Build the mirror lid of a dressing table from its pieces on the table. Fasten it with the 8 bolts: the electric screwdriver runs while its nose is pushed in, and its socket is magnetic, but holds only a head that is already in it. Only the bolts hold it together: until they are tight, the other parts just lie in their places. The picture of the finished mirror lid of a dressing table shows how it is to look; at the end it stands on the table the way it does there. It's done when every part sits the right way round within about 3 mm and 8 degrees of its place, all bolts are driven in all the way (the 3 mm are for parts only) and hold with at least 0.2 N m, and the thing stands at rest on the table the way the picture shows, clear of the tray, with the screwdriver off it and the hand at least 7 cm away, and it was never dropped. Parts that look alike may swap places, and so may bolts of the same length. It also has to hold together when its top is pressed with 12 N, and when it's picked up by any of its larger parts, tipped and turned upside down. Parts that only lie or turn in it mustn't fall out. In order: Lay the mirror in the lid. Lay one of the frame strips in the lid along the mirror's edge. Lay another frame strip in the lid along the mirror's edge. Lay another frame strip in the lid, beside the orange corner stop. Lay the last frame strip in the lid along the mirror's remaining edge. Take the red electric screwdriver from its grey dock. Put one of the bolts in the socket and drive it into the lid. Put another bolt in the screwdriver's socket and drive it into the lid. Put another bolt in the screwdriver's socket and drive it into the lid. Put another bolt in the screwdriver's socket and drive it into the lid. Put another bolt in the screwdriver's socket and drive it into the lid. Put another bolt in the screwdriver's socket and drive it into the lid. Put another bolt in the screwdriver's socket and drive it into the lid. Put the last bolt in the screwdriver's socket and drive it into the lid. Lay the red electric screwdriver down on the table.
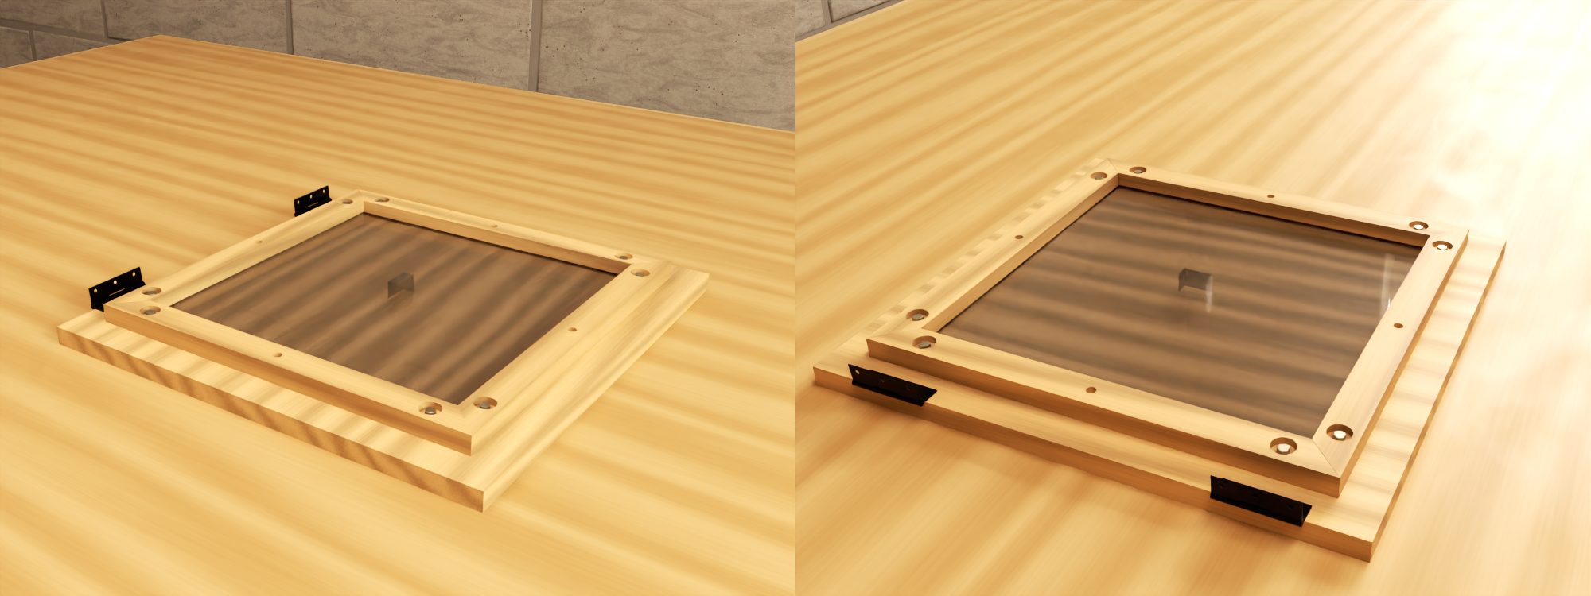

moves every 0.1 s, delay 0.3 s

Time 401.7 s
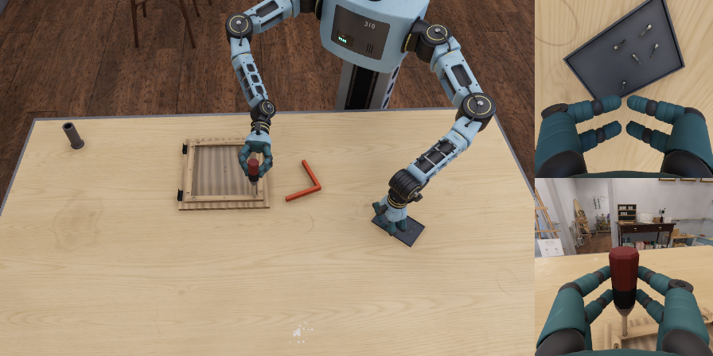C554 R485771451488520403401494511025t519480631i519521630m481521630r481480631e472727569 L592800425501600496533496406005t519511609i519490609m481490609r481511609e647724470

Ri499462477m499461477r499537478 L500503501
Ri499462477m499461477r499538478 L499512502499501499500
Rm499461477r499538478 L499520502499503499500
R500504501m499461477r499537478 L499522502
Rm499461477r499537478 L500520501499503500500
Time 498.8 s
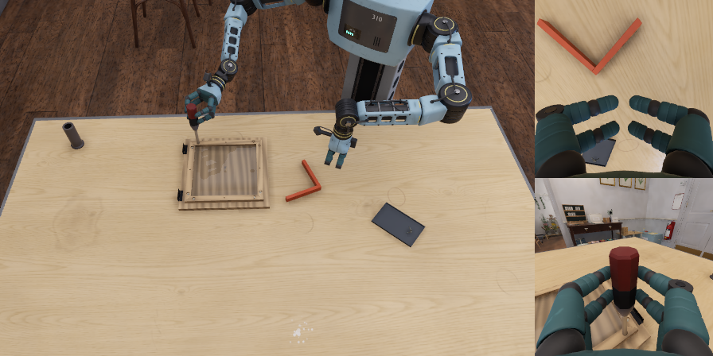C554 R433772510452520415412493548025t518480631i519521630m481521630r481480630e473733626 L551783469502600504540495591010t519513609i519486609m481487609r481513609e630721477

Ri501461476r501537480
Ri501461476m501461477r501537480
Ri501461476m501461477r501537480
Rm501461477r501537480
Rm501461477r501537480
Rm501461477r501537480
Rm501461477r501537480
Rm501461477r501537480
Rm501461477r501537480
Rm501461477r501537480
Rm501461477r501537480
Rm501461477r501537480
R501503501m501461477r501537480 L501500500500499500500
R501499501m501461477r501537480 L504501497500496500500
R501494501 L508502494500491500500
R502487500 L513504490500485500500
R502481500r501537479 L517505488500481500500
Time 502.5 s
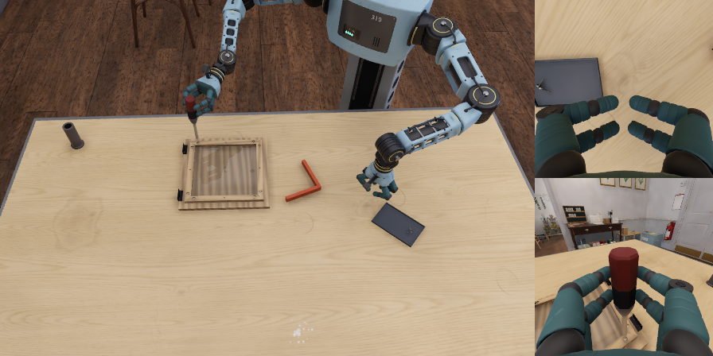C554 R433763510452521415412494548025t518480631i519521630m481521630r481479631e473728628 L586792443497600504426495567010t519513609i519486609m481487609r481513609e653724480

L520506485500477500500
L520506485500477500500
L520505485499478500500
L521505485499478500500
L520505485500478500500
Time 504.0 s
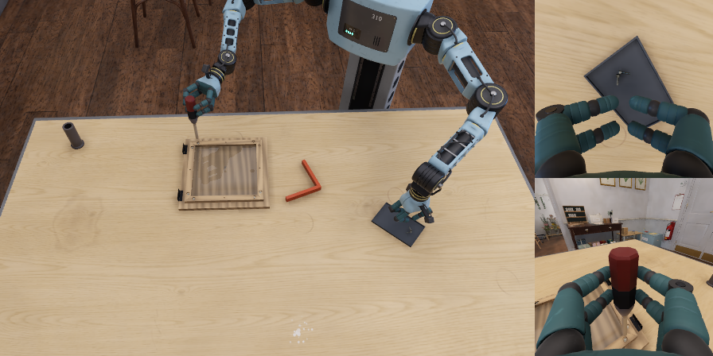C554 R433763510452521415412493548025t518480631i519521630m481521630r481479631e473728628 L614800426495600500404495473010t519513609i519487608m481488609r481512609e659726482

L501500501500500500500m500495504
hold
hold
L500499501
hold
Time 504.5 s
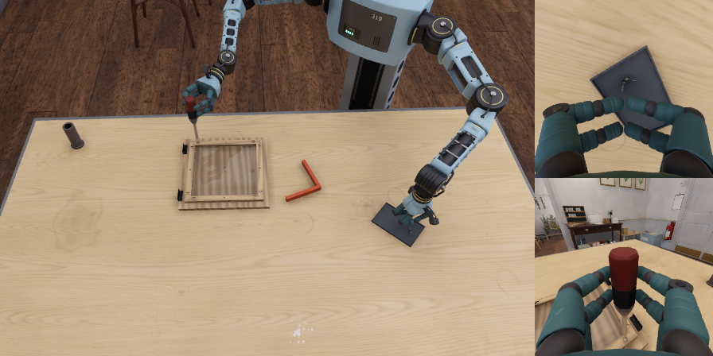C554 R433763510452521415412494548025t518480631i519521630m481521630r481480631e473728628 L615800425496600499405496468003t519510608i519491608m481490608r481509608e659726482

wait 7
L500507501e497499498
L500517502500499500500
L499522501
L499521502500499501500
L500516502
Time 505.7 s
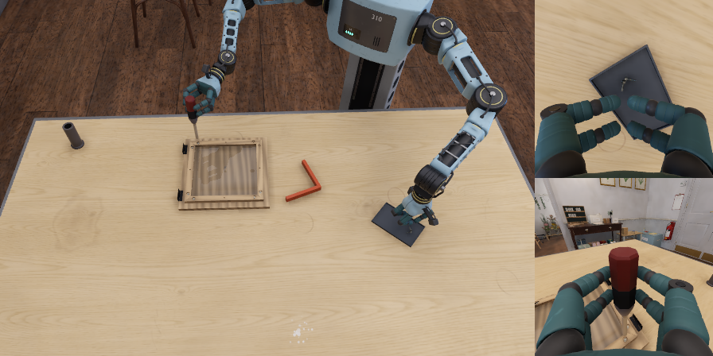C554 R433763510452521415412494548025t518480631i519521630m481521630r481479631e473728628 L615802425496600499405496468006t519511609i519489609m481489609r481512609e659726482

L501512502499499501500
L501509502
Rm500462478 L501509501
L500506501
L501504501
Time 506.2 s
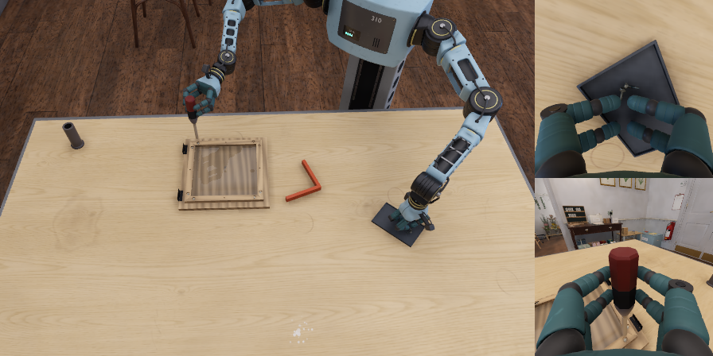C554 R433763510452520415412493548025t518480631i519521630m481521630r481479631e473728628 L615810425495600499406495466006t519511609i519489609m481489609r481512609e657728482

hold
Ri500462478 Lm500500501
Li500499501
Lt500501501
hold
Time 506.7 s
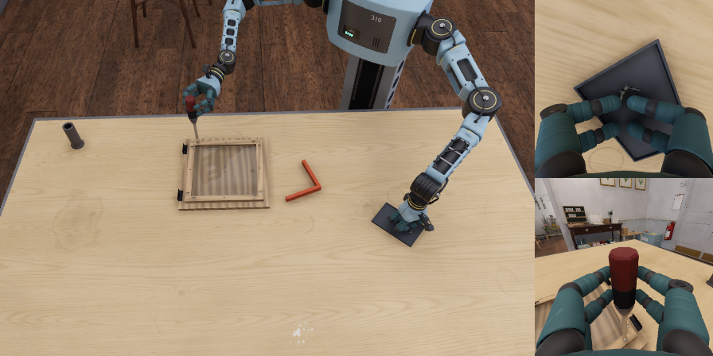C554 R433763510452520415412494548025t518480631i519521630m481521630r481480631e473728628 L615811425495600498406495466005t519511609i519489608m481489608r481511608e657729482

Li500498501
Rr500538478
Li500498502m500499502
Lr500501502
hold
L501503500t500502502
L502503499t500496501i500503501m500504501r500496501
Li500504501
Lt500495500i500505500m500505500r500495500
Lt500496500i500505500m500504500r500496500
Lt500499499i500502499m500502499r500498499
Lt500499499i500503498m500503498r500497498
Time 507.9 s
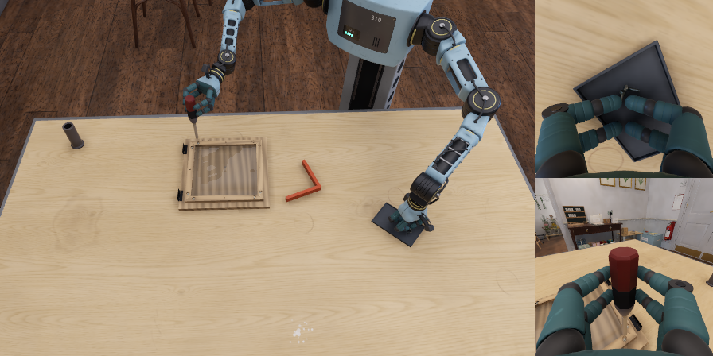C554 R433763510452520415412494548025t518480631i519521630m481521630r481480631e473728628 L615811425495600498406495466001t519508609i519491609m481492609r481508609e656729482

Lt500498499i500503498m500504498r500496498
L502501500
L502500500
L502499500
L502497501r500496498
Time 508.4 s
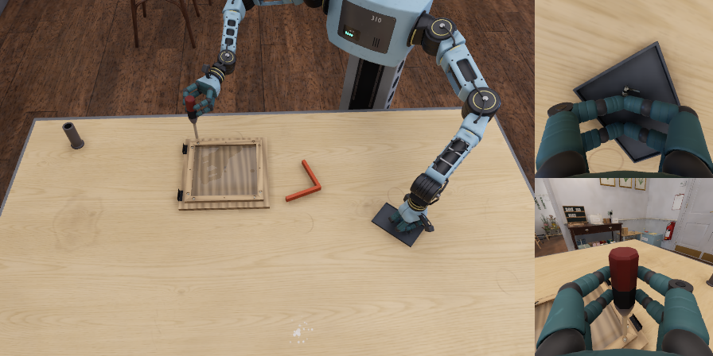C554 R433763510452520415412494548025t518480631i519521630m481521630r481480631e473728628 L615811425495600498406495466000t518505608i519494608m481494608r481506608e656729482

L501495501
L500494501t500498499i500504498m500505497r500495497
L500491501i500504497r500494496
L501490501t500497498i500505497m500506496
L501489501i500505496m500507495r500493495
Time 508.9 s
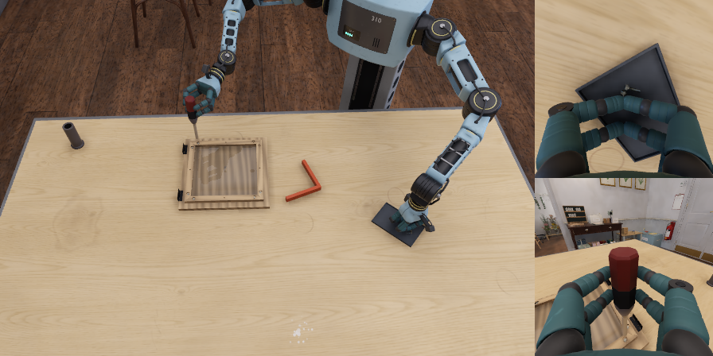C554 R433763510452521415412494548025t518480631i519521630m481521630r481480631e473728628 L615811425495600498406495466000t519505608i519495608m481494609r481506609e657729482

L501490501t500496497i500506496
Li500506495m500508494r500492494
Li500507495
Lt500495497
hold
